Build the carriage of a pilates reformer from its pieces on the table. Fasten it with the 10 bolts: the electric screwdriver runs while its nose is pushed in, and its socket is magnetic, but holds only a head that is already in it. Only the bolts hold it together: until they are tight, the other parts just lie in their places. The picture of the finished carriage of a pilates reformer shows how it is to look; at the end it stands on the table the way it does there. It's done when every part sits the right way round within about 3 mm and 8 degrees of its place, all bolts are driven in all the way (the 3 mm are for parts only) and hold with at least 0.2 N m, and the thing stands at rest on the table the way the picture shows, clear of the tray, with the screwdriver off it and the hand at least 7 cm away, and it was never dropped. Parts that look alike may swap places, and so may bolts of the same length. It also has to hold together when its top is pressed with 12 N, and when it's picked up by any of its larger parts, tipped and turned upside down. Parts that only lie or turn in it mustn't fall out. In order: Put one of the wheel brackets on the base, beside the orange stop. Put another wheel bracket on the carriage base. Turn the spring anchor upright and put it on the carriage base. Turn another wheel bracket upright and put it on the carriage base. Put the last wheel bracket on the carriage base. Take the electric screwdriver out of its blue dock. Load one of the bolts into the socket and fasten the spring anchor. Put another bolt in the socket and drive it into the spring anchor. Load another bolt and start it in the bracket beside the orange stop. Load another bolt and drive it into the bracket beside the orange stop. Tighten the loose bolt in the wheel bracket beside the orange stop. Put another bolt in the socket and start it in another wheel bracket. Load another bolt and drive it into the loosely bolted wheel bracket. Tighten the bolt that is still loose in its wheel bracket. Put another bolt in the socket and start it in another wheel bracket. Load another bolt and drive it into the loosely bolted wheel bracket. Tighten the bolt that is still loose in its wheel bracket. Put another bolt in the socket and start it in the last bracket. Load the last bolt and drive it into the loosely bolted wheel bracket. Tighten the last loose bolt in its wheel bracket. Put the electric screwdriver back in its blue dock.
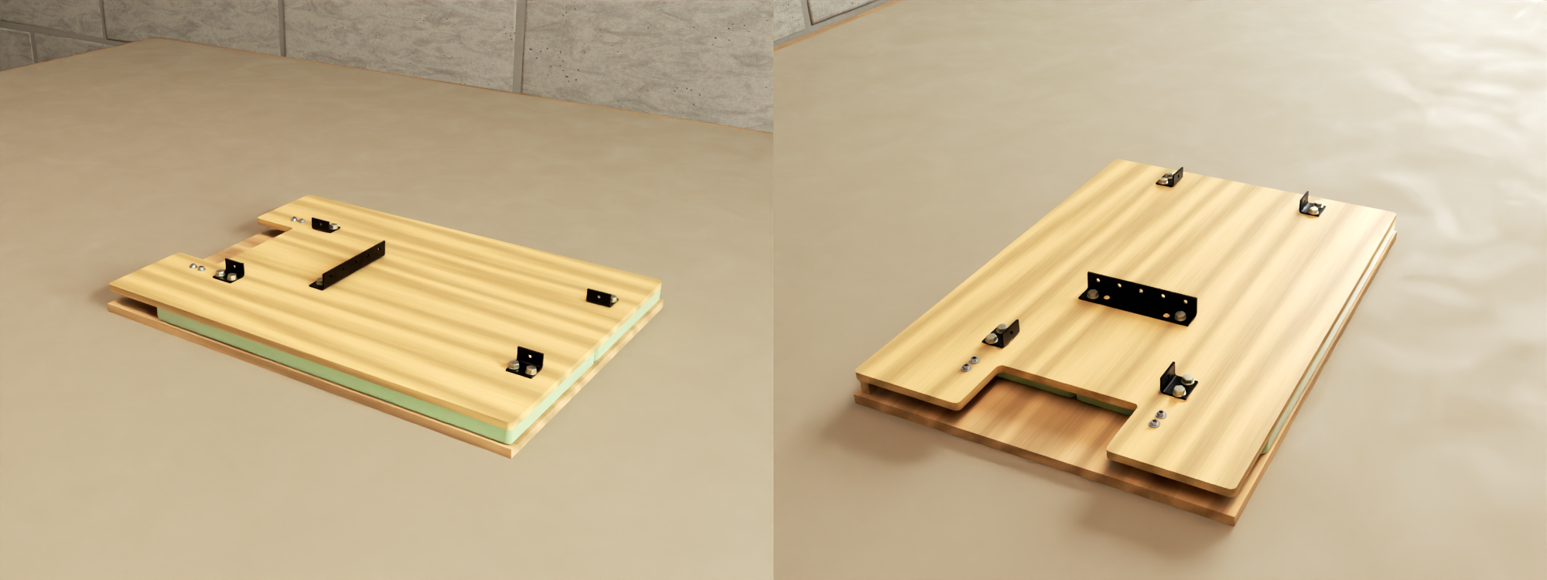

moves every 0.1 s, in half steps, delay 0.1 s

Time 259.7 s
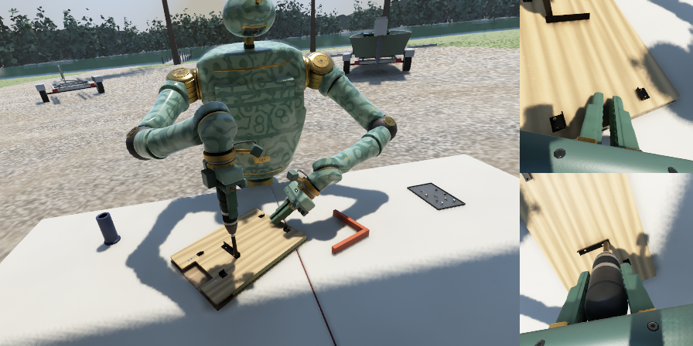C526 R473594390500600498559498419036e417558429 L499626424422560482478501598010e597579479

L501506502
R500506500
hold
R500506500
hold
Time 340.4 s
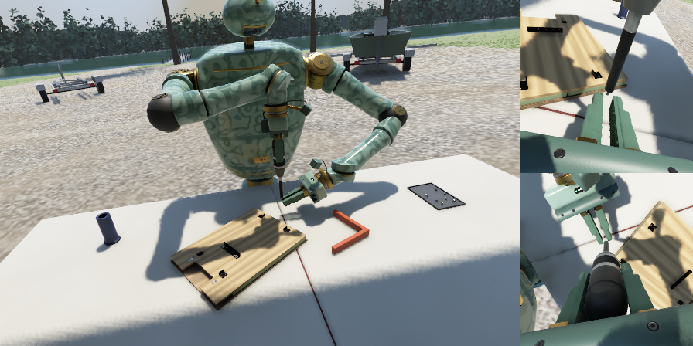C526 R507583443499600497509498400035e439537425 L508622443408534480479501598010e611574494

R500498442 L524500469501500497500
R499508426e493526500 L537500452500500496500
R501512417 L546500437501500495500
R503514416 L554500427501500495500
R504512430 L555498425500500493500
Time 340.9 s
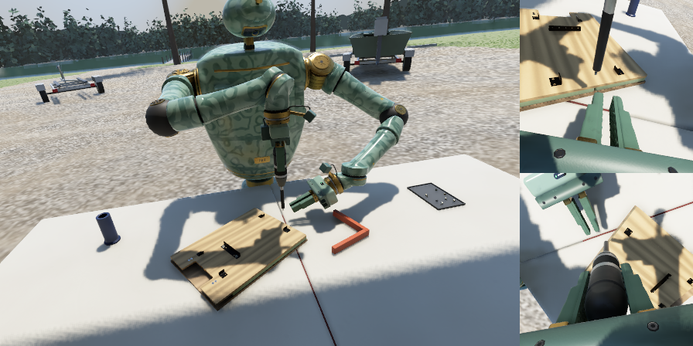C526 R507584426499600498509498400035e437541425 L516622432409536480479500598010e611573492

R502514450 L550498428500500493500
R502512468 L538498423502500492500
R502508487 L528500418502500492500e467504452
R502502499 L508498416501500490500e454510446
R501498502 L488498414502498487500
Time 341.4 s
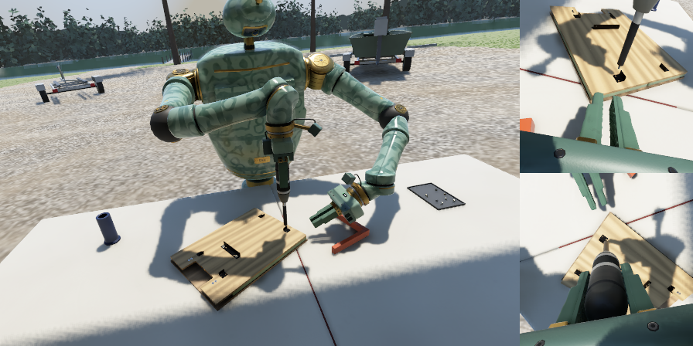C526 R507588414499600498509498400035e439545425 L528622411411542481479501598010e606572482

L473498416502498487500
L462498422502500487500
L449498435502500487500
L435498450501498490500
L423498465499498491500
